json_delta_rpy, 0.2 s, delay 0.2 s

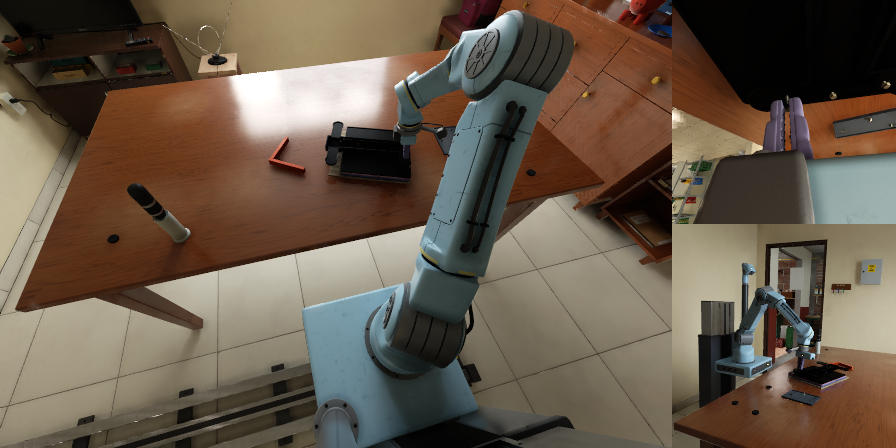R 555 -197 71, -5 -13 -99, 95 -33 -1, 6. Base. Camera 7 168 624, 52 -13 -84, -24 -97 0

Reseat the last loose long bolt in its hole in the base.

{"arm": {"rotation": {"roll": 0.0, "pitch": 0.0, "yaw": -0.5}, "grip": 0.00}}
